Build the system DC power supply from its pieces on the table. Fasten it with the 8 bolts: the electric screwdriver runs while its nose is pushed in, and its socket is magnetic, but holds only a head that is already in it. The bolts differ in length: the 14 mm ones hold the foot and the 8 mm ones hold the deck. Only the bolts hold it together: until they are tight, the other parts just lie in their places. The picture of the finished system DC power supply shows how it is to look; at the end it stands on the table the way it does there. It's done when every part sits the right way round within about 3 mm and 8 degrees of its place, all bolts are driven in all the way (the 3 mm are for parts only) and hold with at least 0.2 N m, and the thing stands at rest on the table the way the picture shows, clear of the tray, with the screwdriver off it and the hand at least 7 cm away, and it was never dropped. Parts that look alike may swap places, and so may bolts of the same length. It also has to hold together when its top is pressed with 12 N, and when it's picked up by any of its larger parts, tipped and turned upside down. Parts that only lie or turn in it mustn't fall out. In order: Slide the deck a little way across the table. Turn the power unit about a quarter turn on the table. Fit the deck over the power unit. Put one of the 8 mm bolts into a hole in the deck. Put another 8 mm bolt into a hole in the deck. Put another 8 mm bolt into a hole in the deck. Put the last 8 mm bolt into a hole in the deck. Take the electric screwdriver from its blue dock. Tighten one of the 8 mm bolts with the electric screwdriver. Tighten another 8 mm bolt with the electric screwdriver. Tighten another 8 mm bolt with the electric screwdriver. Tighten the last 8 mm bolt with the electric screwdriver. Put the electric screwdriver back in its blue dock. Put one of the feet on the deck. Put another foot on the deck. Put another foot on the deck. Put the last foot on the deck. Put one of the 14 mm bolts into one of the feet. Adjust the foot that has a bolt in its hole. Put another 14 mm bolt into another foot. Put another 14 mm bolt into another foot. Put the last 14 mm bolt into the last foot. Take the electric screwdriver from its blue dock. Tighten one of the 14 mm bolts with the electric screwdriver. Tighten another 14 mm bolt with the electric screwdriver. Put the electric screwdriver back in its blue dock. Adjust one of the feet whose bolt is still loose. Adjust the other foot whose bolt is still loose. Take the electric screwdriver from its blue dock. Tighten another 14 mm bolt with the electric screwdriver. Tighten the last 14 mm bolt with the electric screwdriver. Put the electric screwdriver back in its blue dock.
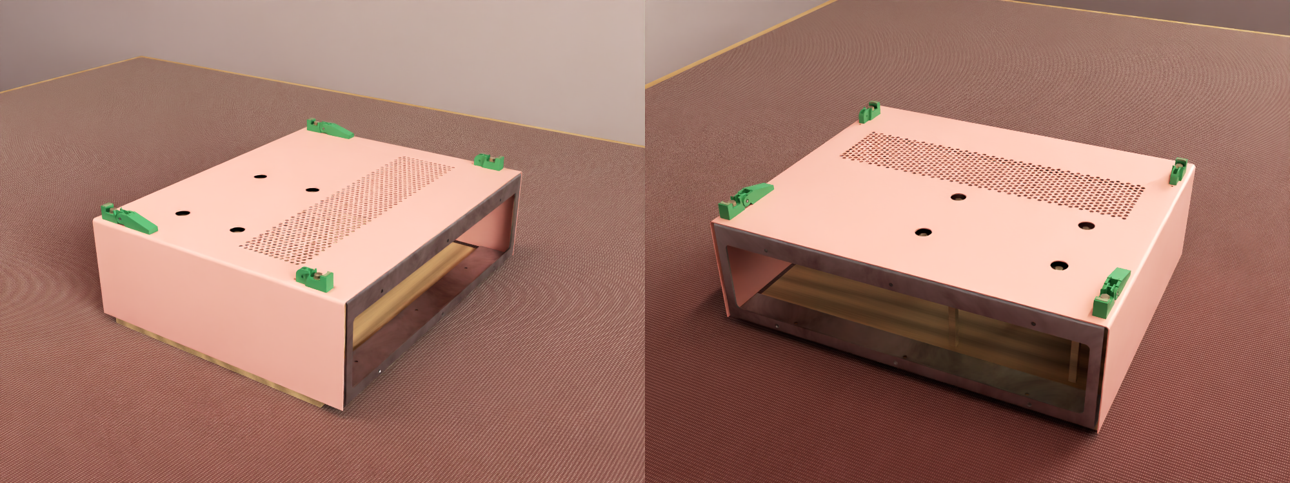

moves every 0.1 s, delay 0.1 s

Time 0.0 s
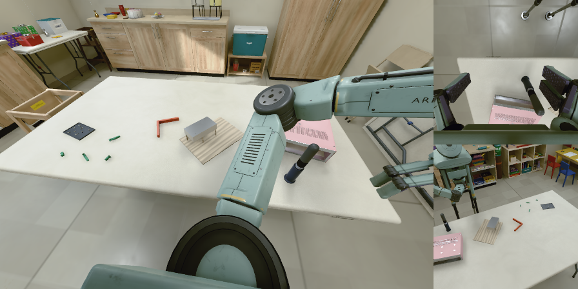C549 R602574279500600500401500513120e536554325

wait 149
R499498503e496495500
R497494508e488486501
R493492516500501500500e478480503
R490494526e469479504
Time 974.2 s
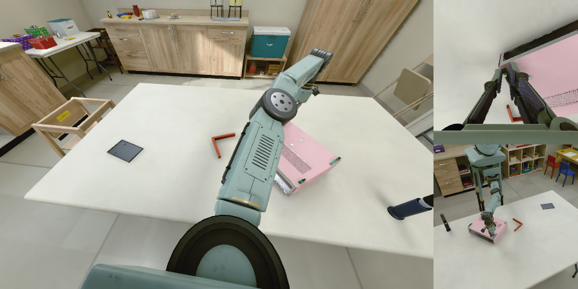C549 R585610395489599499506500400013e534557326

R499497500
R499493500500500500513
R500492500
R500492500
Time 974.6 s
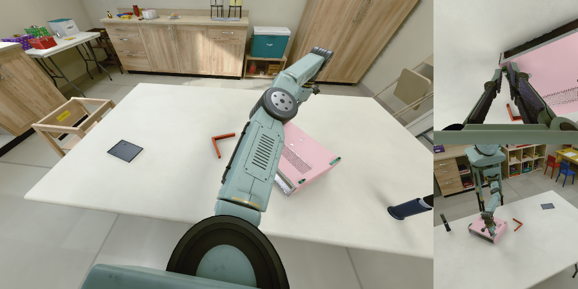C549 R585607395489599499506500400014e535556326

hold
hold
R500500500
hold
hold
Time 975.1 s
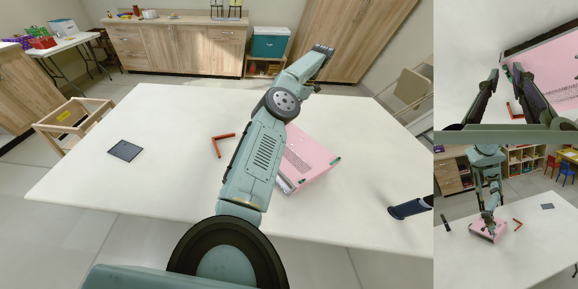C549 R585606395489599499506500400026e535556326

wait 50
R497499501500499500500
R491496501500496500500
R482493502500492500500
R473490504500487499500
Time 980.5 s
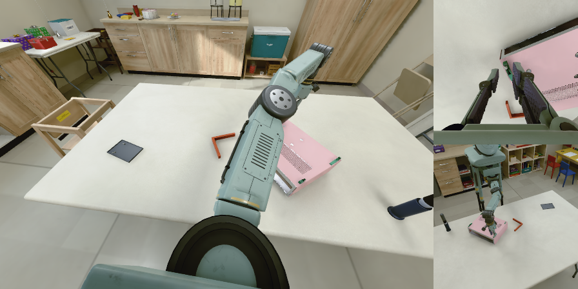C549 R581604395489599499512500401026e530554327

R465487505500483499500
R458485506500481499500
R454485506500480499500
R452487505499479499500
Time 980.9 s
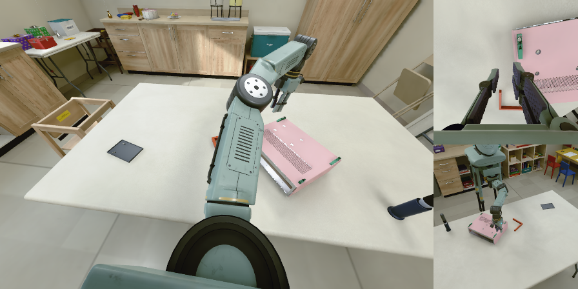C549 R564598398491600497539501408026e513548330

R451490503499478500500
R452493502500478500500
R452495503500479500500
R451497504500480500500
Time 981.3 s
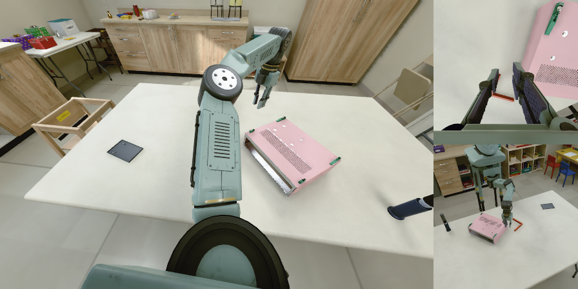C549 R542595399493600494567500426026e495544329

R450499505500479499504
R451500505500479499500
R451500504500480500500
R452500503500480500497e473494491
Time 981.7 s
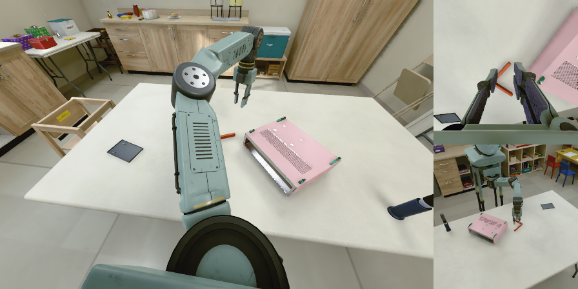C549 R520595401496600493587500450030e480542326

R452501503500479500500
R452501503501479500500
R453500504501480500500
R452499503500480500500
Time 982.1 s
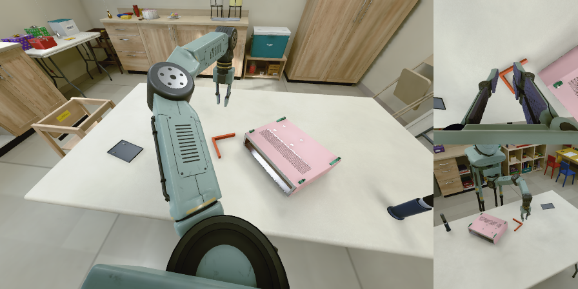C549 R499595402499600493598500480027e469541322

R451500502500479500500
R450500501501479500500
R451500497501479500500
R453501492500479501500
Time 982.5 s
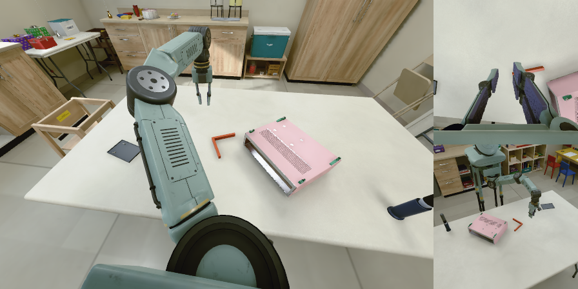C549 R477595402501600494599499513027e459541317

R453501488500479501504
R453500486501479501500
R454499483501479500500e472500479
R455499481500480500500
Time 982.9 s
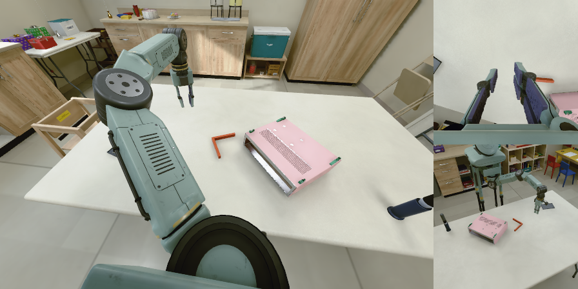C549 R456595396502600496590500544031e448540309

R456500482500480500497e475503479
R455500482500479501500
R454501481500479501500e479503480
R455500482500480501500
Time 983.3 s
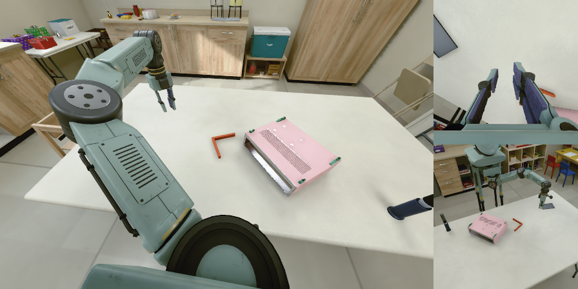C549 R436595388503600497571500570028e437541299

R455500483500480500500
R455499483501480500500
R454500482500479501500
R455500482500479501504
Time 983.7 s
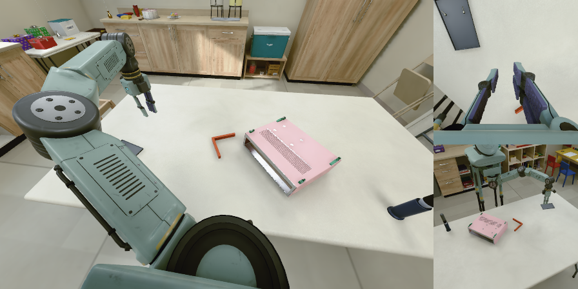C549 R416595380503600499546500589028e432541292

R455505481500478501500
R457511480500478501500
R459518481500478501500
R462525482500478501500
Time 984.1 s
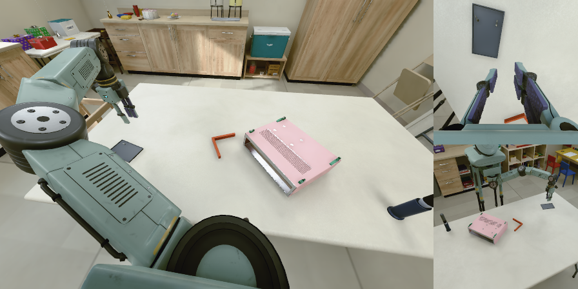C549 R397599371503600500514500599032e427544287

R466531484500477501500
R471536486500478501500
R474538487500480501503
R473539486500480501503
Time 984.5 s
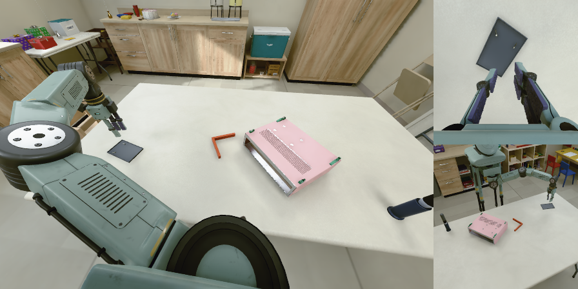C549 R384615364502600500480500598033e423551283

R475536486500481501497
R478531488500483501500
R483524491500487501500
R489517494500491501500
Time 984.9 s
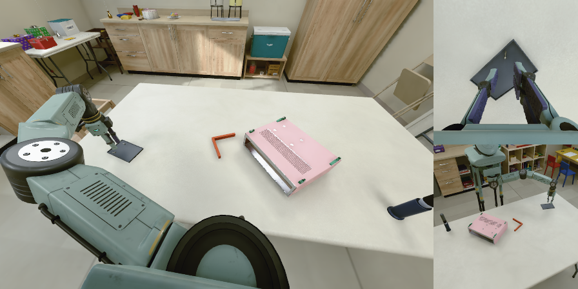C549 R374629359501600500456500590030e420559282

R494509497500495501500
hold
hold
hold
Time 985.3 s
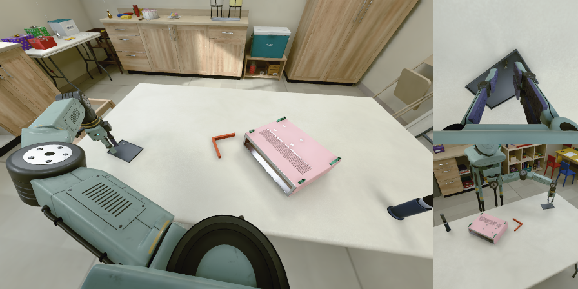C549 R372631358500600500452500588030e420560282

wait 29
R500501500500500500491
R501505500
R501509501500499500483
R501510501
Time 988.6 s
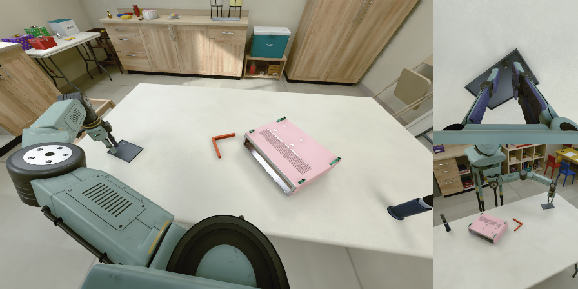C549 R373633358500600500451500587015e420561282

R500510501
R500508500
R500506500
hold
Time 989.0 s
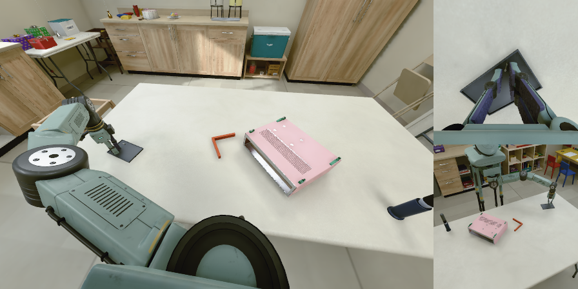C549 R373637359500600500451500587013e419562282

R500502500500500500494
hold
hold
R500501500
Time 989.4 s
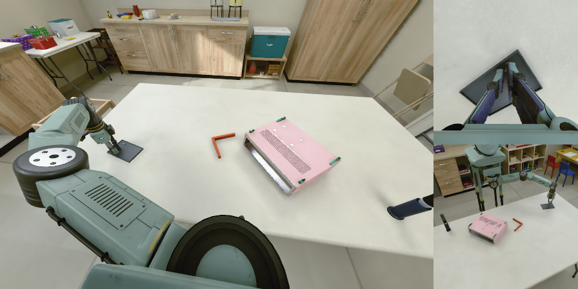C549 R373637359500600500451500587006e419562282

R500501500500500500497
hold
hold
hold
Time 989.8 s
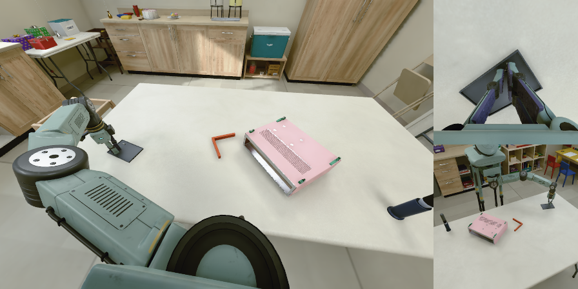C549 R373637359500600500451500587006e419562282

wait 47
R500498500
R501492502500501500500
R505487508499505503500
R512485518498511507500
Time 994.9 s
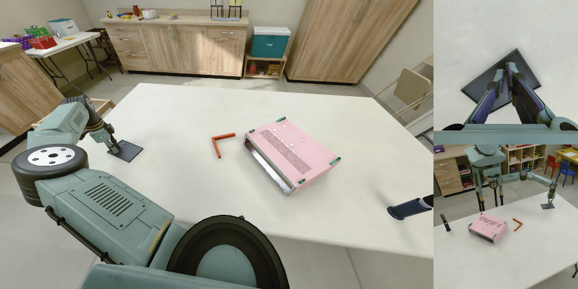C549 R374634360498600500454500589006e420561283

R519484528498516509500
R522484534497519511500
R525483537497521512500
R527482537498521512500
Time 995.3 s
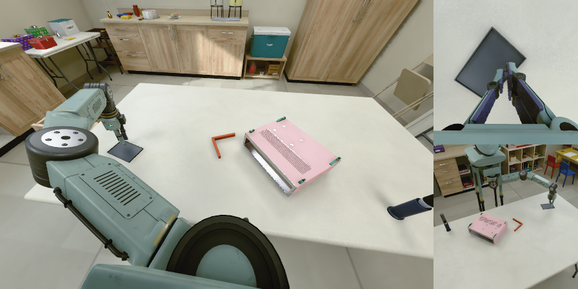C549 R383627374482598498480498598006e426555292

R529480536498521511500
R530481533498520510500
R532482532499520510500
R533483531499520510500
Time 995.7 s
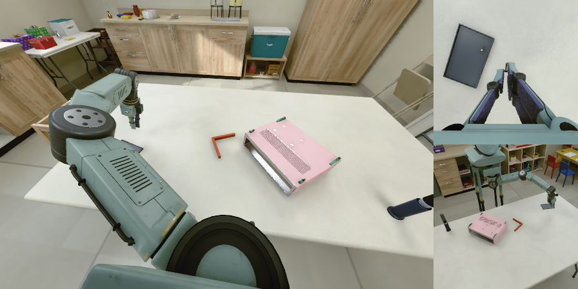C549 R396618389467594504512500599006e433549299

R534483530499521509500e512493511
R535483528499521508500
R537484527499521507500
R540484527499521507500e511496509
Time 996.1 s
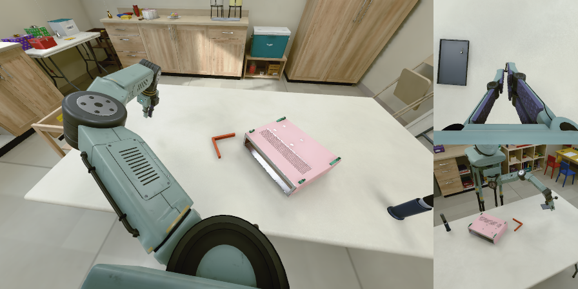C549 R412611402458589514543506590006e439545304

R540485525499521507500e508502509
R541488524498522506500
R543490522497522506500
R545490519497523506500e508501509
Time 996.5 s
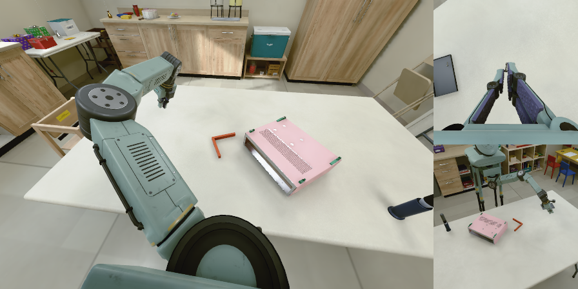C549 R430605413456586526569514571006e444544308

R547490517498524506500
R548491514497524505500
R549493512496524505500e507502507
R549494510496525505500e504508507
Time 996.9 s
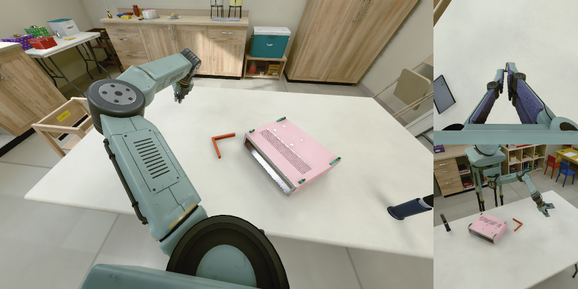C549 R451601419460584537588524541006e447545311

R548495508496526505500
R548495505496526505500
R549495502496526504500
R548496499495527504500
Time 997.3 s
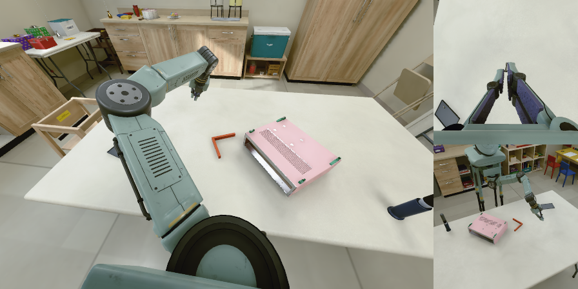C549 R473599422471584546595532501006e450545313

R548497496495528504500
R548499493495529504500
R546501490495529504500
R546503487495530504500
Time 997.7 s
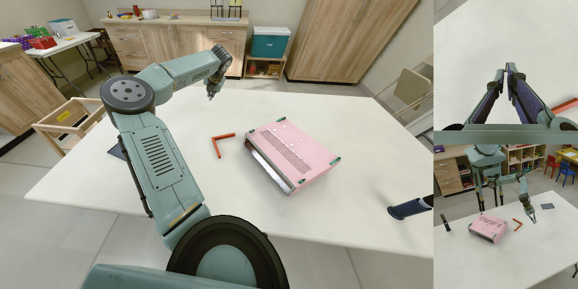C549 R494598419486586549583537458006e452544314

R544505483494530504500
R541509479493530503500
R537513476493529503500
R535517472491529503500
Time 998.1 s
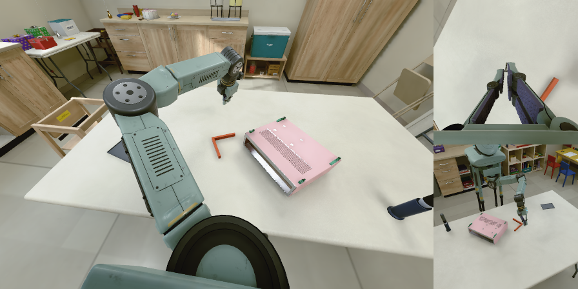C549 R513602410502590543553536423006e452547315

R529522469489526502500
R518527467486519502500
R505531467484511503500
R490533469483502503500
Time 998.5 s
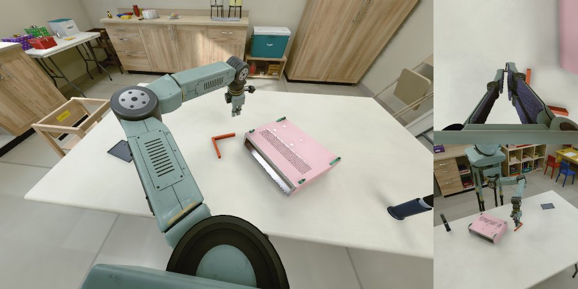C549 R521613396509597523526520406006e452552317

R479532473484495504500
R475525480487490505500
R477518485490490504500
R483512490493492503500
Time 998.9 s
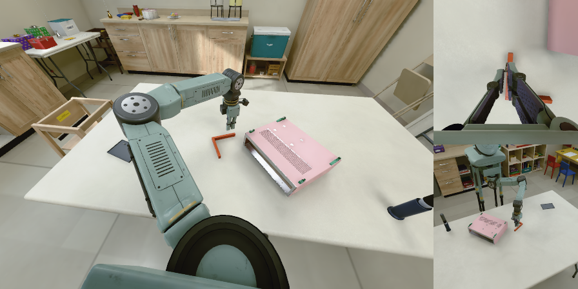C549 R512624386502600504536503407006e450555317

R489507494495495502500
hold
hold
R500500500500500501500
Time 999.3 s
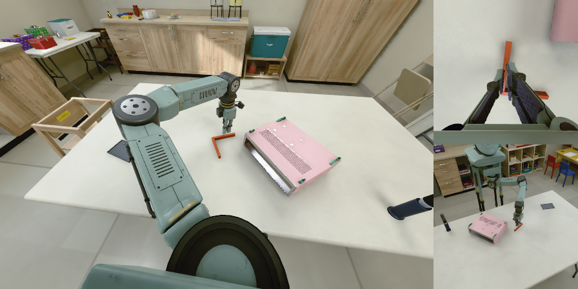C549 R509626384501600500540499408006e450556317

hold
hold
hold
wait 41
R499504499500499500500
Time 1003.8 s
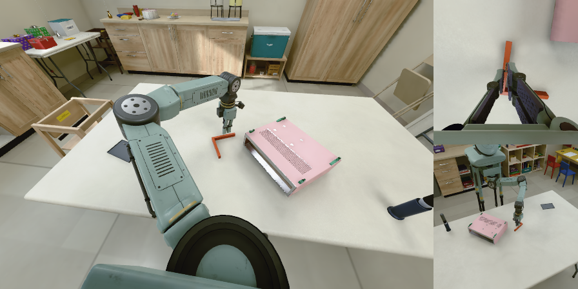C549 R509626384500600500540500408006e450556317

R499509499
R499512498500499500500
R500513498500498500500
R500511498
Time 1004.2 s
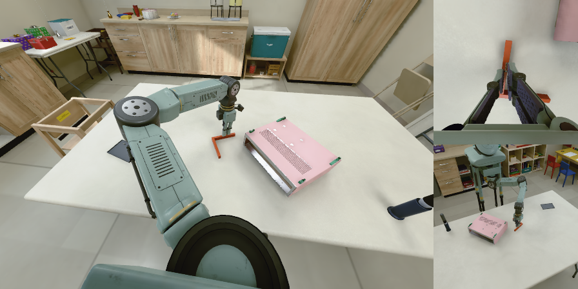C549 R509631384500600500542500409006e449558317

R500508499
hold
R499502500500500500508
hold
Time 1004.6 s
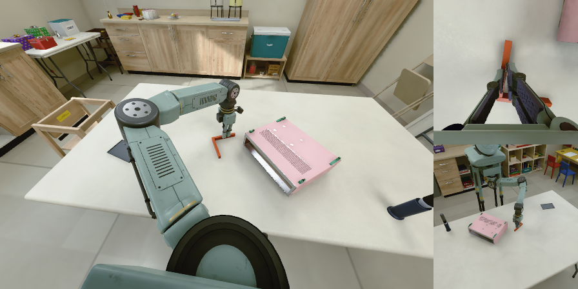C549 R509633384500600500542500409006e449558317

hold
hold
hold
hold
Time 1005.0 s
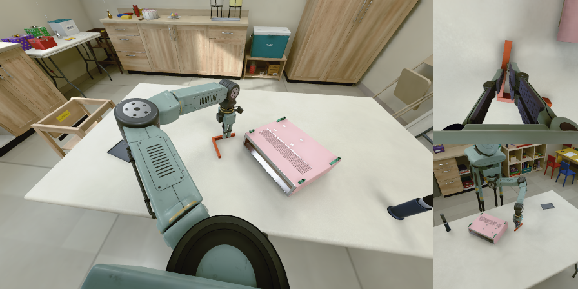C549 R509632384500600500542500409013e449558317

hold
hold
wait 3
R499501500500500499500
R500496500501501497500
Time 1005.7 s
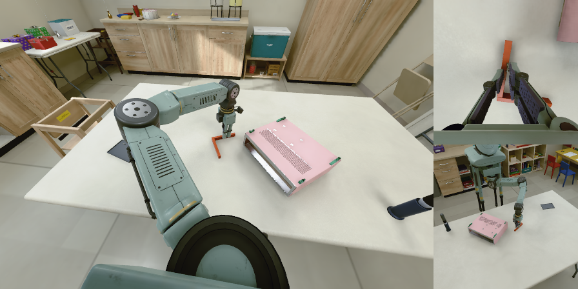C549 R509632384500600500542500409013e449558317

R500491500502502493500
R501492500505503485500
R500496500508505478500
R499499500510506473500
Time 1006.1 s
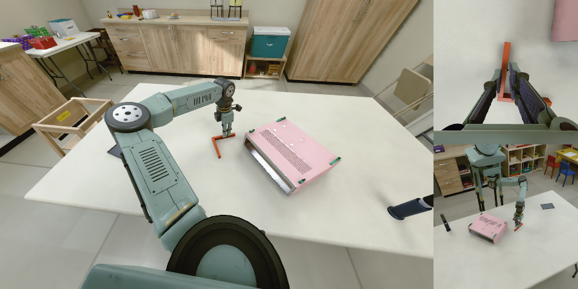C549 R509630384517598506539499408014e438564310

R499499500510506472500
R498500500510505471500
R497501500510504470500
R496502500510502470500
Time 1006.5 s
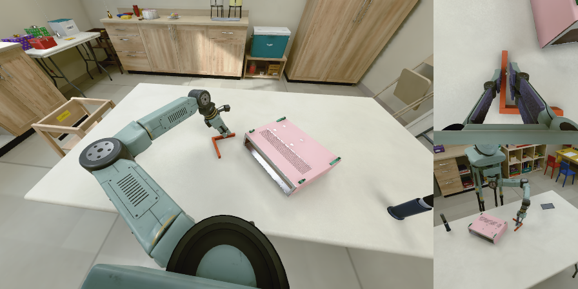C549 R508630383556581517530499405014e426586294

R495503499510501470500
R494504498509501470500
R494505499509500471500
R495505499507500478500
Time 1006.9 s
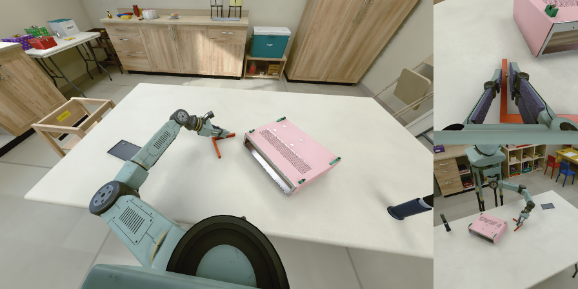C549 R506631383586545525528500404014e428616280

R497503499504500485500
R499501499502500492500
hold
hold
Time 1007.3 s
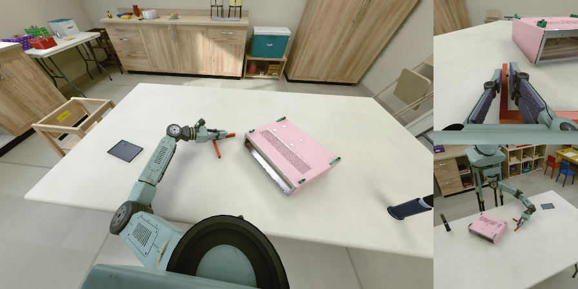C549 R505632383593526528529500404014e432625277

hold
hold
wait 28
R502501500500498500503
R505502499500494500500
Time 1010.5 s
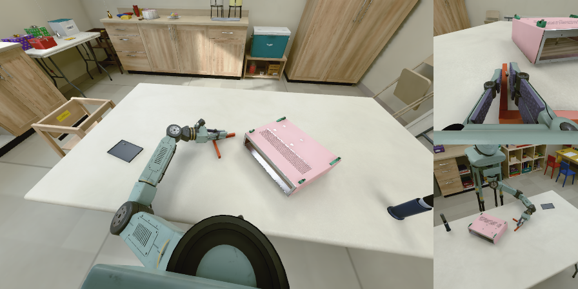C549 R505632383592526529530500405015e432625277

R507503498500493500497
R507502499500495500500
R504502501500497500494
R502502500
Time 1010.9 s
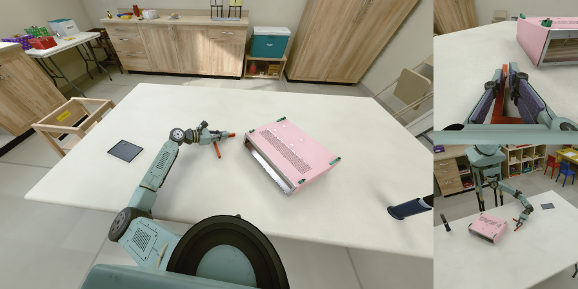C549 R508633382590526536537500407010e431627273

R501502500
hold
R500501500
hold
hold
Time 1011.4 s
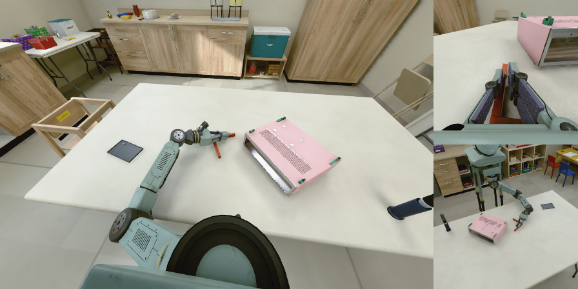C549 R508634382590526536537500407010e432627273

hold
R500501500500500500490
hold
hold
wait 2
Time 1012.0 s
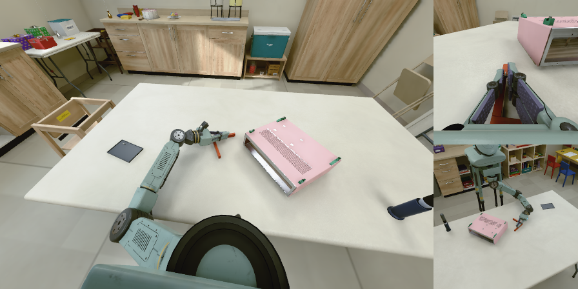C549 R508634383589525537538501407006e432627273

hold
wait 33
R501500499
R501495498499502501500
R502488497499504502500
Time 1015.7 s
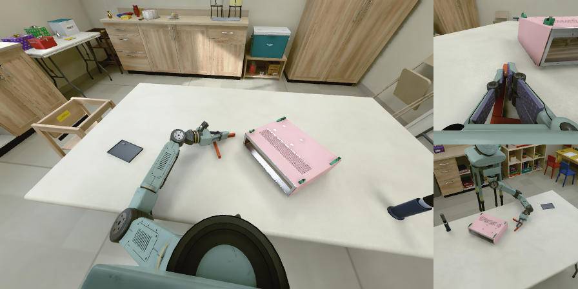C549 R508633382590526536537500407006e431626273

R505479494500512506500
R509474490501520510500
R510469488501524512500
R511467486501526513500
